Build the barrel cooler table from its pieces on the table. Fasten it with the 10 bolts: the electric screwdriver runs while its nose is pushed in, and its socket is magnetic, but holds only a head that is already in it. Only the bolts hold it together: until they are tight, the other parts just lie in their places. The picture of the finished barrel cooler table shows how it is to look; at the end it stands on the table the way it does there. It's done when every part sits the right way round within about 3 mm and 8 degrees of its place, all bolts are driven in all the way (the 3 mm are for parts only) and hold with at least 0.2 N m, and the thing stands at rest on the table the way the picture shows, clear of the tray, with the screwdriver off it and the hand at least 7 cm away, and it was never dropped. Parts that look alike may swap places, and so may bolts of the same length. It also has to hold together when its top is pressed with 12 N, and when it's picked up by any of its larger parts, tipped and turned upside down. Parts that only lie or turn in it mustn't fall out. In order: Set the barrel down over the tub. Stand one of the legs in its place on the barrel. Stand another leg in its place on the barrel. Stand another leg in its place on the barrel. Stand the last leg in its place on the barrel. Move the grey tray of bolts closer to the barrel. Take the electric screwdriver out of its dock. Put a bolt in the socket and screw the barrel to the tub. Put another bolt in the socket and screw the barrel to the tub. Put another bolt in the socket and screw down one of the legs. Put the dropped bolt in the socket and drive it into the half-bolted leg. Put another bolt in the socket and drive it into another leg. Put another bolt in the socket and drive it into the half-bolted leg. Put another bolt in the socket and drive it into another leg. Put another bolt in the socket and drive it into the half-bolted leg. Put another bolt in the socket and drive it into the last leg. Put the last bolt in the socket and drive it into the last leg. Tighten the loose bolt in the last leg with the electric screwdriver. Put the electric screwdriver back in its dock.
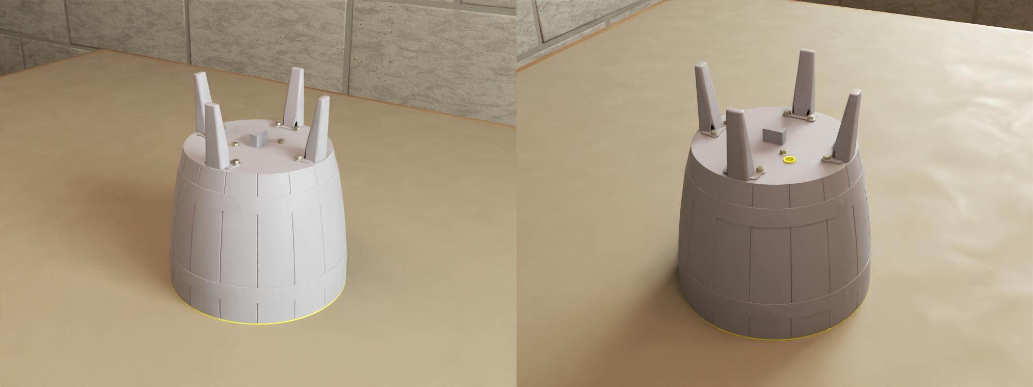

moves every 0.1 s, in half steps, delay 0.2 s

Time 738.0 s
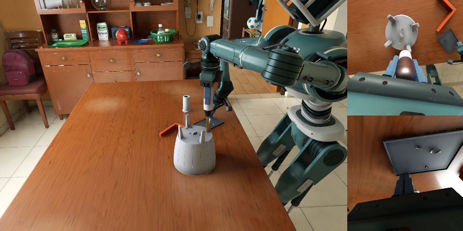C528 R543670562472592528429500430002e568587614 L528604471501600500535499594036e564550405

R485458419466538475500
R483460414462538477500
R483460412459538480500
R483460412459540480500e489500486
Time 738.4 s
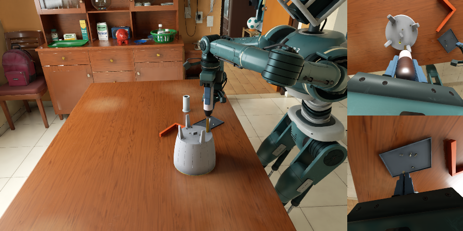C528 R541659550490598515416500446002e565584611 L528604471501600500535499594036e564550405

R483458412458540485500
R481458412457540489500
R477458413455540491500
R473454412454540496500
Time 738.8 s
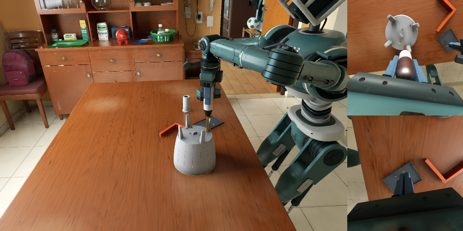C528 R537651531504599486404500472002e563584608 L528604471501600500535499594036e564549405

R471452412455538499500
R473450414455538501500
R474450416454538504500e499516494
R474450416455540508500
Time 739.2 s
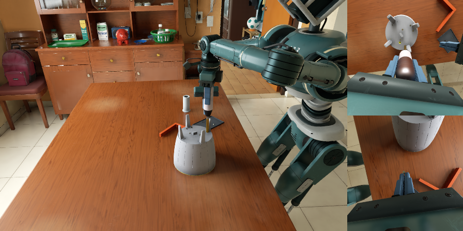C528 R531641513499589455400499501002e562588606 L528604471501600500535499594036e564549405

R475460420461534508500
R476474425469528509500
R478494435481518506500
R480510447491508504500
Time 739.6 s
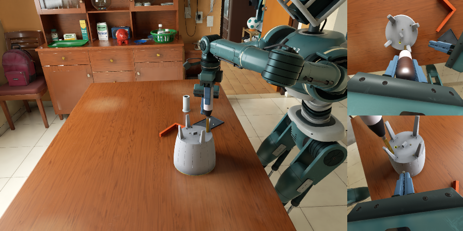C528 R526631496480571433404500528002e561592603 L528604471501600500535499594036e564550405

R480520455
R481522459
R487522468
R492520481
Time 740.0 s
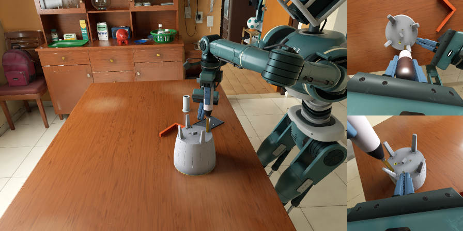C528 R521632483473564428407500536002e558598595 L528604471501600500535499594036e564550405

R496518491
R497516497
R500514500
R500510500
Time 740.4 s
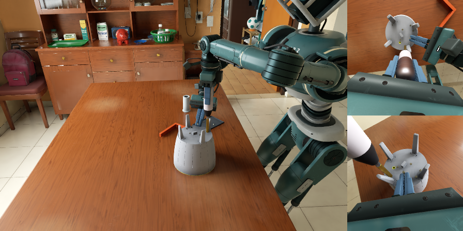C528 R519636479472564428407500536002e556600590 L528604471501600500535499594036e564550405

R500506500
R500508500
R500510502
hold
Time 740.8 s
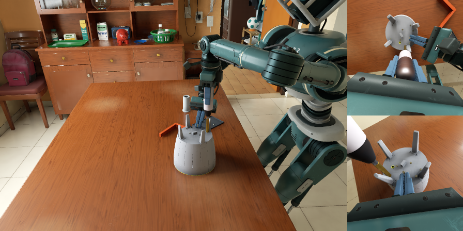C528 R519638478472564428407500536002e557601589 L528604471500600500535500594036e564550405

hold
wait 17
L500498500
L500490498
L498476498
